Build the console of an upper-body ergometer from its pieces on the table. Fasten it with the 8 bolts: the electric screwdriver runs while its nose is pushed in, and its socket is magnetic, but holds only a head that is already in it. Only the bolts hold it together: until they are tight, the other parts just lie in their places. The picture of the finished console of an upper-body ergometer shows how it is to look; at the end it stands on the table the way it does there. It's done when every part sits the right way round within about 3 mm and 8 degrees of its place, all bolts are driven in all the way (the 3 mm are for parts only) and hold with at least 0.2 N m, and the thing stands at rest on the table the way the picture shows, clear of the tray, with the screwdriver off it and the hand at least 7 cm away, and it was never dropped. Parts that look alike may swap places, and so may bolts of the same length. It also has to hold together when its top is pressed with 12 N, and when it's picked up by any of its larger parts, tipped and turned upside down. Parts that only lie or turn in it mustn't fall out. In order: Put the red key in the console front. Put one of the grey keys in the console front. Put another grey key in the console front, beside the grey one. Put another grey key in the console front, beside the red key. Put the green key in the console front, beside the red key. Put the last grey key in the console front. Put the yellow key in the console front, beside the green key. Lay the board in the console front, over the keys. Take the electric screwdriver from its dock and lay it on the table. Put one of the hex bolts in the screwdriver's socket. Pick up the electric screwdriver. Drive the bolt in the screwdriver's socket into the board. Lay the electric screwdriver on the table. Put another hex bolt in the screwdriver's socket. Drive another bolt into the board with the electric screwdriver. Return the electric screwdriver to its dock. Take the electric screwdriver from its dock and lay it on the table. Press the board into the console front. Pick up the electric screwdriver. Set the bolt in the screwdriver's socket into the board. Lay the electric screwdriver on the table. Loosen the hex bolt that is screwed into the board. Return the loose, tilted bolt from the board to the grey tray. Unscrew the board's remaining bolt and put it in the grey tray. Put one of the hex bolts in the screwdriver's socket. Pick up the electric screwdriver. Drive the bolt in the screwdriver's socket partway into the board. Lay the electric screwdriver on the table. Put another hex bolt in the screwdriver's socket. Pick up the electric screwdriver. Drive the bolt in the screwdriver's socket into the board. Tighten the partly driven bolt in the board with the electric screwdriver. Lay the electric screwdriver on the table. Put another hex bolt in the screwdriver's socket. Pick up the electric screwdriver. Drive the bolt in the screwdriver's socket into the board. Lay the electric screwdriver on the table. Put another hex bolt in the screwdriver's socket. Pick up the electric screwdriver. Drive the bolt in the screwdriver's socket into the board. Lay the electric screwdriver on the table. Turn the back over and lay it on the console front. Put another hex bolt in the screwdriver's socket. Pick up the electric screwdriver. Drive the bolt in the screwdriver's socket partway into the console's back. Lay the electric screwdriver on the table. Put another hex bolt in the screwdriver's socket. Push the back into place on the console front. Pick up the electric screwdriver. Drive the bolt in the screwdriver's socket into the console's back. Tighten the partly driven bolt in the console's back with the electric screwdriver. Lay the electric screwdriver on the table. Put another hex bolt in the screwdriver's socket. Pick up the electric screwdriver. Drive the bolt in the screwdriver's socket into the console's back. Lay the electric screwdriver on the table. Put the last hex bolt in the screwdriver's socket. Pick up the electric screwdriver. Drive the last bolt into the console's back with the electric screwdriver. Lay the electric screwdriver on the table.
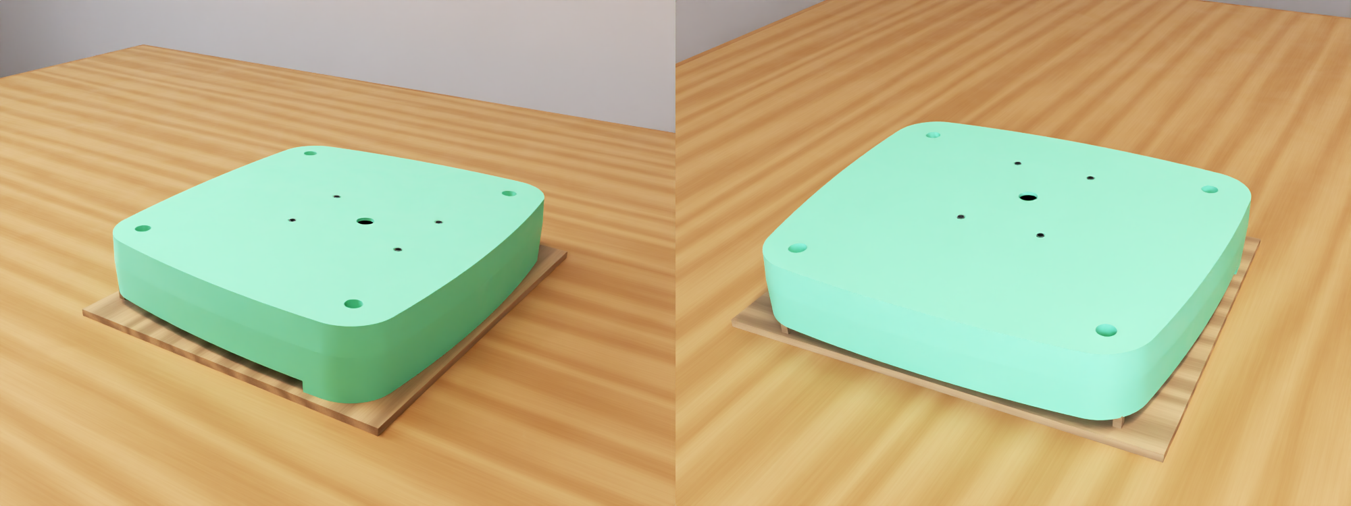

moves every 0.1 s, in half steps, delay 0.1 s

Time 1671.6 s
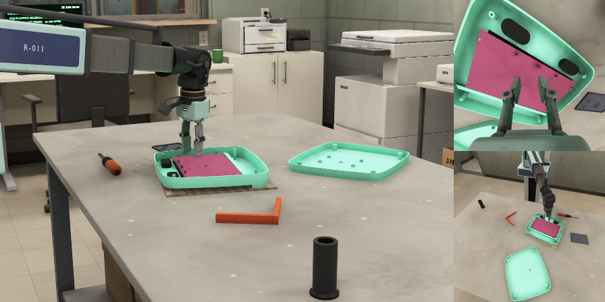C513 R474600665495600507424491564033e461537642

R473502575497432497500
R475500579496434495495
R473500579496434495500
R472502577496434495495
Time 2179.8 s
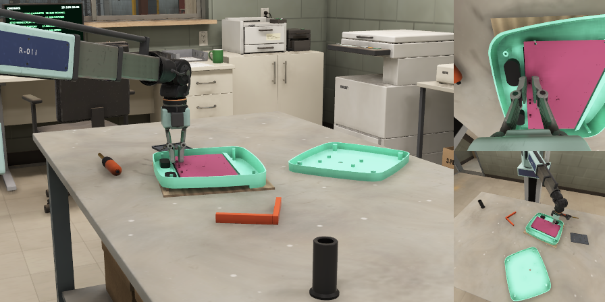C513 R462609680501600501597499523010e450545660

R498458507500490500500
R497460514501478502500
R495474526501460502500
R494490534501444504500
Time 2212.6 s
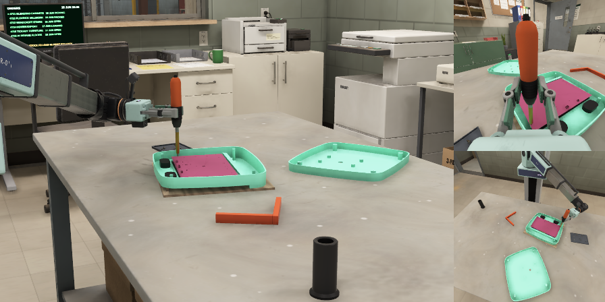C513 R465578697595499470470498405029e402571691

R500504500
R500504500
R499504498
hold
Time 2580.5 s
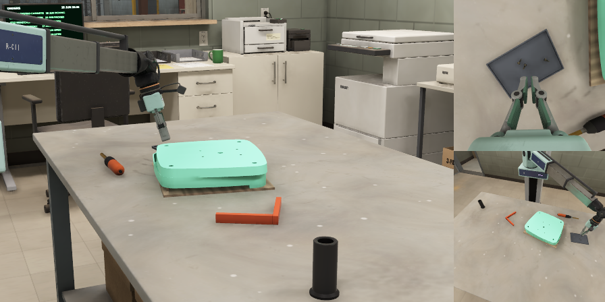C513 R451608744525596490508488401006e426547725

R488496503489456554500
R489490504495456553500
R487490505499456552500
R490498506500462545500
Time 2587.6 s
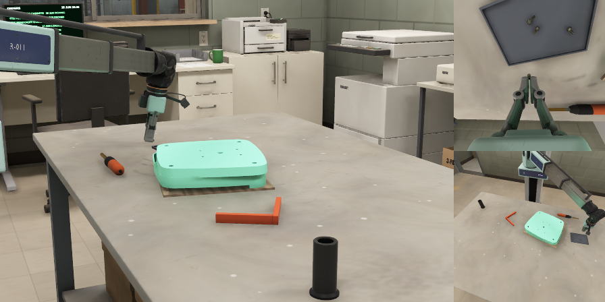C513 R436608743482598504526508404002e440547719

R427500479527564492500
R429502478527564492500
R429502478526564490500
R432498479528564489500
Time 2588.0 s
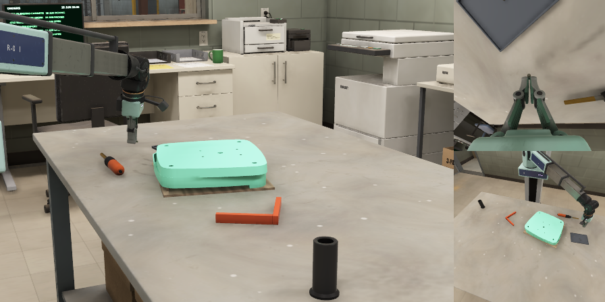C513 R425608739493597524489523403002e423547703

R432496479528564489500
R432496479529562491500
R432498479527562492500
R433498477527564492500
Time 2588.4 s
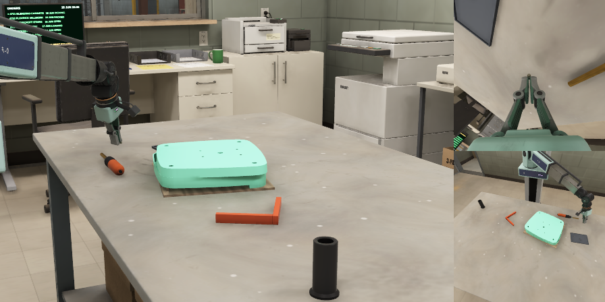C513 R414608735510592538456539419002e403549690

R435496476527564492500
R444502477523554493500
R458512480517542495500
R475524484512526497500
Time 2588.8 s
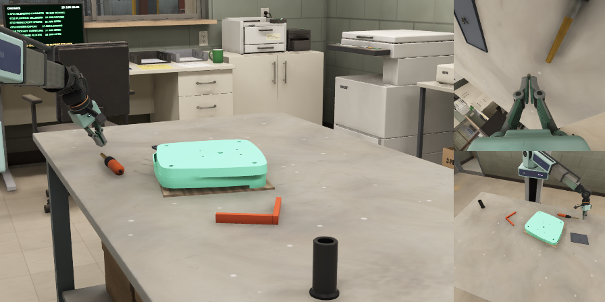C513 R404608731529585544434551445002e384552682

R490530485506514498500
R499528487502506499500
hold
hold
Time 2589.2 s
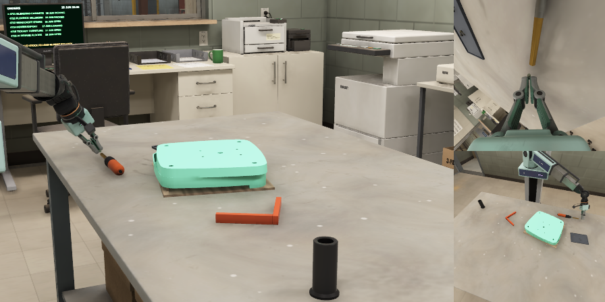C513 R402612728534583544430554453002e378557679

hold
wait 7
R500500494
R501500487
R503500481
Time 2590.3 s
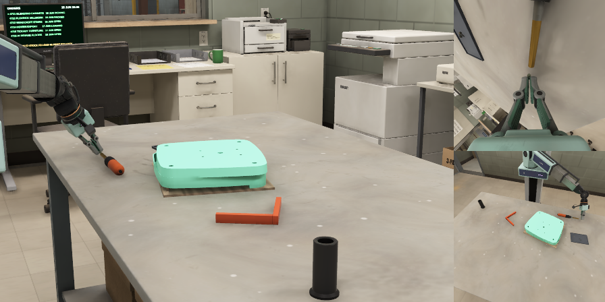C513 R402612727534583544430553453002e378558679

R507500480
R506500483
R506500487
R505500492
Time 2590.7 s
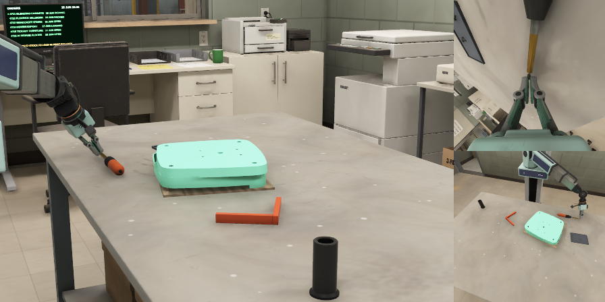C513 R403612724534583544430553453002e379557675

R503500492
R502502495499500503500
R502504495498502505500
R503504497495504515500
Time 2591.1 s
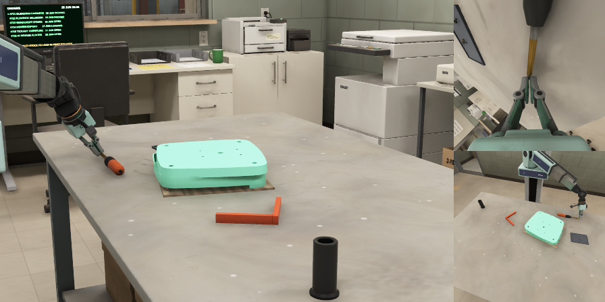C513 R403613723534584544429553453002e380557674

R505502496492506524500
R507500495492508533500
R507498497493508542500
R507498497492508546500
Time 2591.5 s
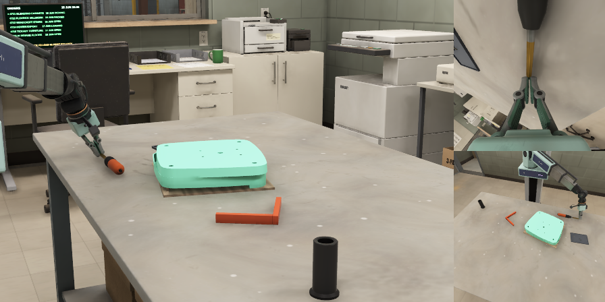C513 R404613723522589539421540454002e384555676

R509498496490508547500
R507500497488508547500
R507500497488506546500
R507498497488506546500
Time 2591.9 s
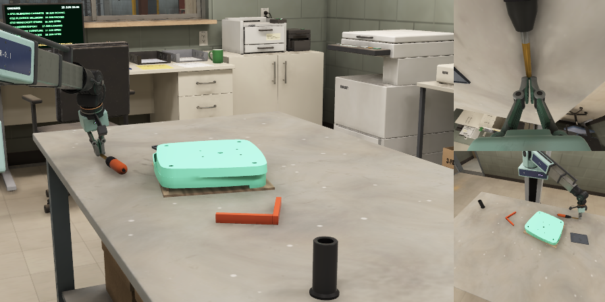C513 R405613722502594535412518456002e397552678

R507498497485506544500
R507500497483506545500
R508502499483506543500
R508504499483504545500
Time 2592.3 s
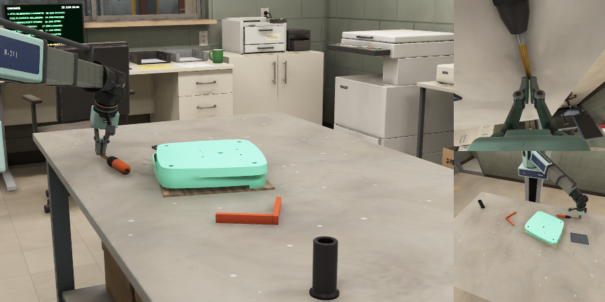C513 R405613722477593528409490459002e410552683

R507502497485504544500
R507502497485504544500
R507502497485504544500
R507504497486504542500
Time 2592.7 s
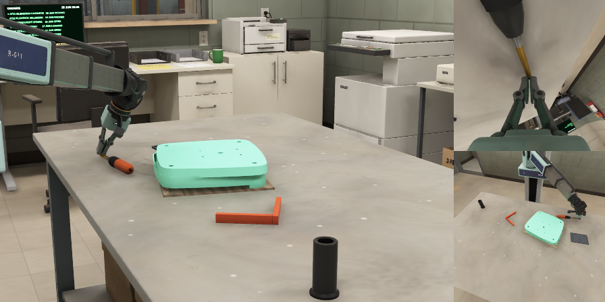C513 R405613722451585520416460464002e422556687

R507504497489502539500
R505502496499500520500
R502498495510498498500
R500496494519498478500
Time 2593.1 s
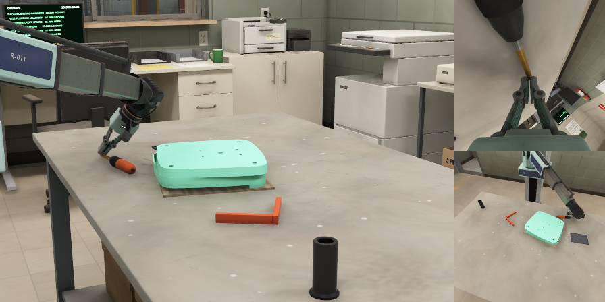C513 R406614721436575517424444466002e433561690

R497494493523500465500
R498496494523500459500
R496498495520500458500
R496498500518500459500
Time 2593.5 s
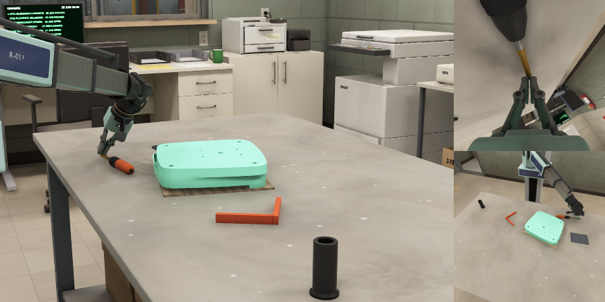C513 R406613721451583527416464460002e426558683

R493498505516500464500
R494498507511500474500
hold
hold
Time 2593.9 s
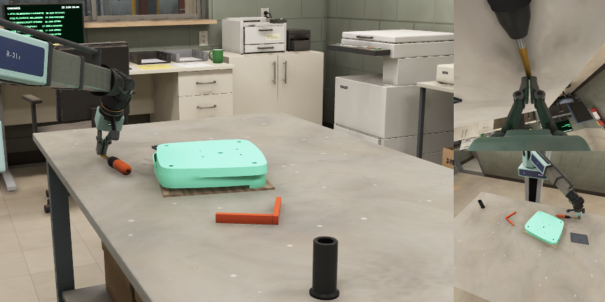C513 R406613721467588534411483458002e415554679

hold
hold
hold
hold
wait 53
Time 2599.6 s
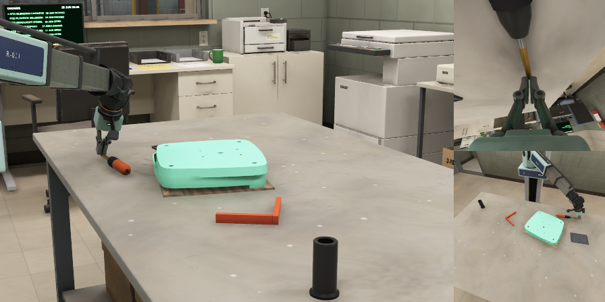C513 R406613721469589535410486458002e414554678

hold
hold
R499500503500500500514
R499500503500500500505
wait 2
R500496500500500500503
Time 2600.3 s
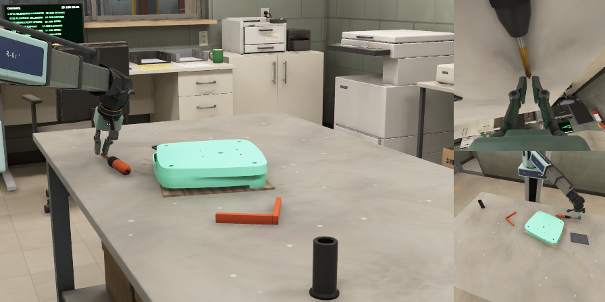C513 R405613722470589535410486458013e414554679

R500482500
R501468497499500498509
R509464479493498492500
R521470455483494485512
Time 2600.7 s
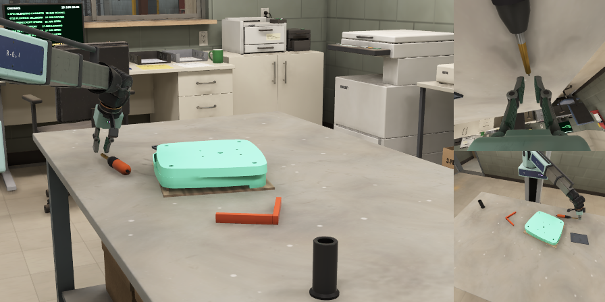C513 R406610722470589535410486458020e414552679

R540484422472490477500
R554494397464488469509
R559500387460488464500
R556500390460488464500
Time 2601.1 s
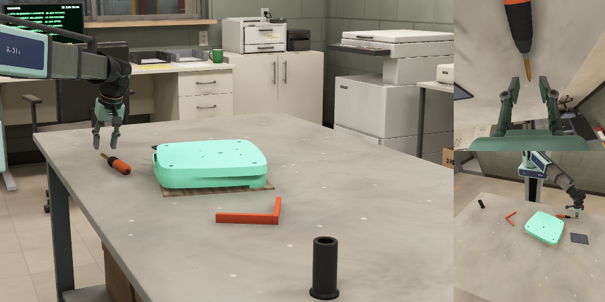C513 R410606713477594524411490456038e414545675

R543500412467490470504
R530500435477494479500
R516500464487496488500
hold
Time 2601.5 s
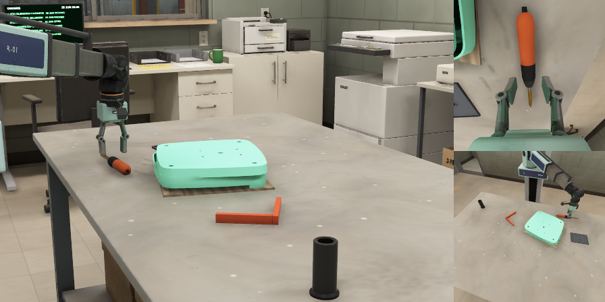C513 R419606695495600503413497451048e412543670

hold
hold
hold
hold
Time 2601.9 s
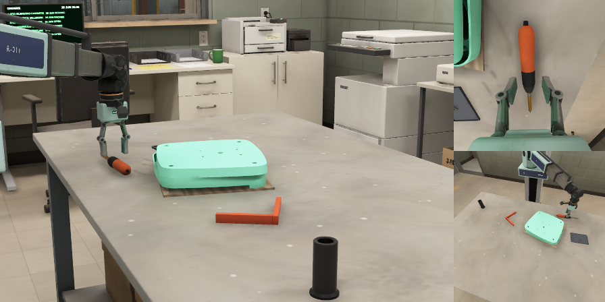C513 R421606692499600499413498450048e412543670

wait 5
R500506500
R503516501
R503528503
R503536503500502500500
R503538501
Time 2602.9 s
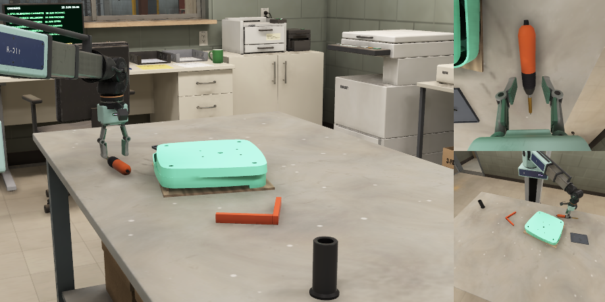C513 R421609692499600499413499450048e412545670

R500534500
R500526500
hold
hold
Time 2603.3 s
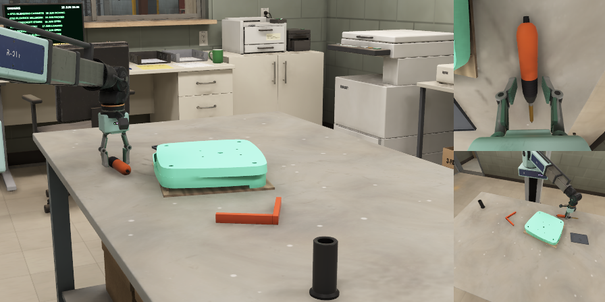C513 R421615692499600499413498451048e412550670

hold
R500500500500500500460
R500500500500500500460
R500500500500500500460
R500500500500500500460
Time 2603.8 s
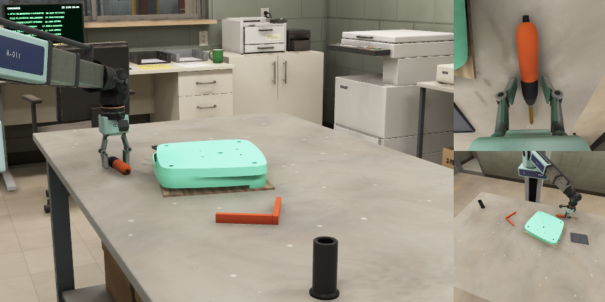C513 R421615692499600499413498451046e412551670

R500500500500500500490
R500500500498500501490
R500500500498500501490
hold
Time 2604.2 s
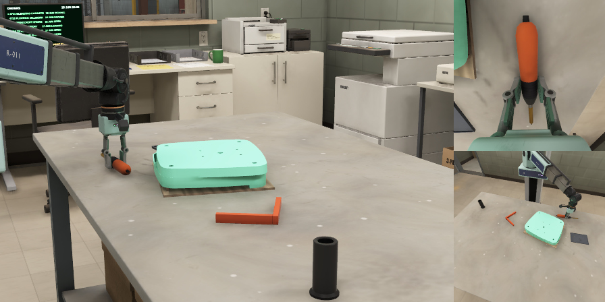C513 R421615692499600499413498451030e412550670

hold
hold
hold
hold
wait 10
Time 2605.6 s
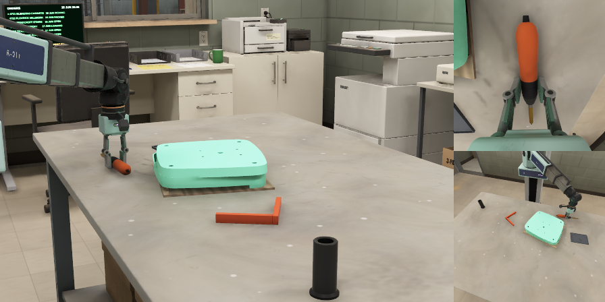C513 R421615692499600498413498451030e412550671

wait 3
R500496500
R500482500
R501462497499498498500
R507438491495496493500
R515428479490494487500
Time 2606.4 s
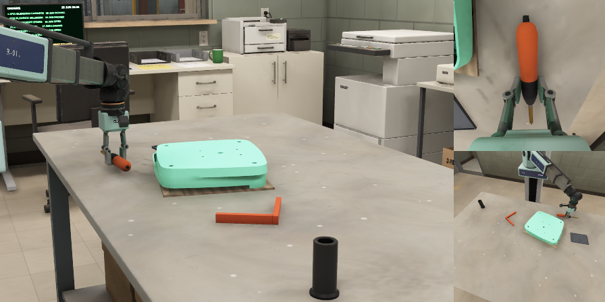C513 R421612692499600498413498450030e412548671

R530426461479488474500
R544432442470482462500
R552436430463478454500
R556438424460478453500
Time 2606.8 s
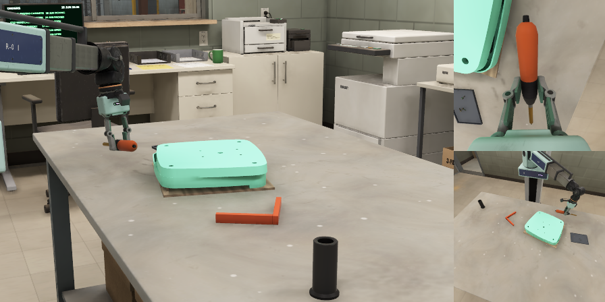C513 R427599684516598486418505443030e409539670

R557438426460478451500
R557438426460478451500
R556436429459476450500
R557436426459476450500
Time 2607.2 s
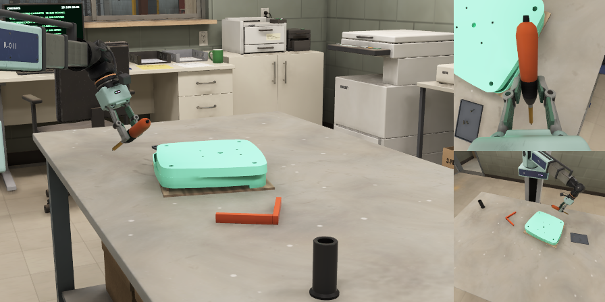C513 R437590673542586470427512432030e404536667

R557434426459476450500
R556434424460476451500
R556436422460476451500
R554436425460476451500
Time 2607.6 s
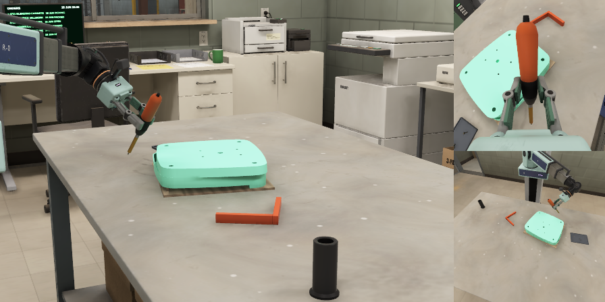C513 R447578660569561461442514420030e399539659

R553436428459476450500
R553438432459476450500
R553440432460476451500
R549450438464478456500
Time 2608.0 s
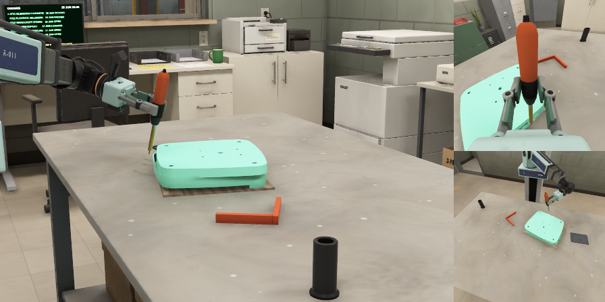C513 R458565646589524462459507409030e398545647

R537474451472482466500
R523500470480488476500
R513522484
R508530493
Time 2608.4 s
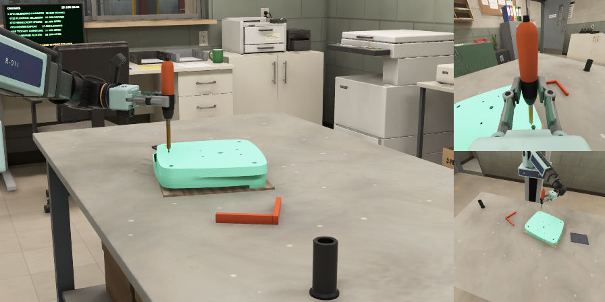C513 R465561639595500469469499405030e400552635

R504522499
hold
hold
hold
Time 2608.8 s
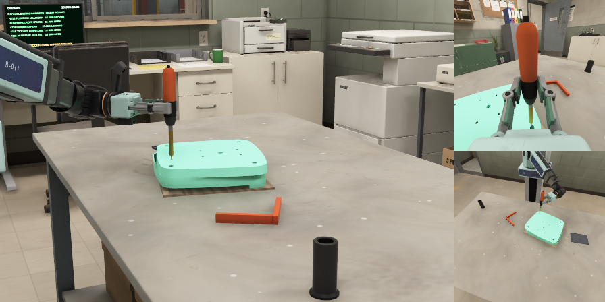C513 R465565639595499469469498405030e401557634

hold
hold
hold
hold
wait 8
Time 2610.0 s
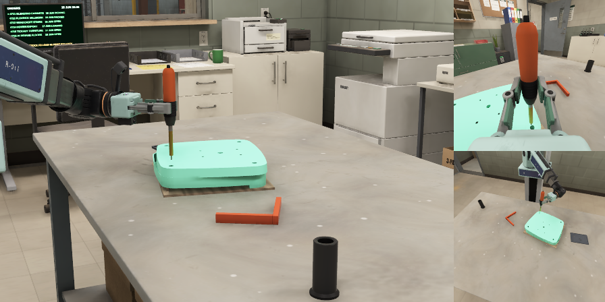C513 R465565638595499469469498405030e401557634

hold
hold
hold
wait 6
R500498500499498498500
